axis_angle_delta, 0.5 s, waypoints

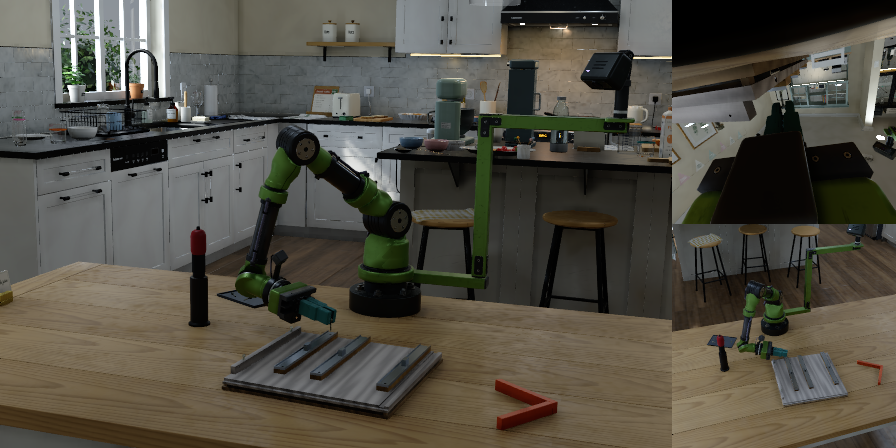R 324 -34 826, 34 93 -16, -94 35 1, 6. Camera 1947 514 1327, -93 -31 -18, -31 95 2

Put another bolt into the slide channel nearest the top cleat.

position: 0.2 -0.1 -0.8; rotation: -0.13 -0.04 -0.99 0.2; gripper: 0.0
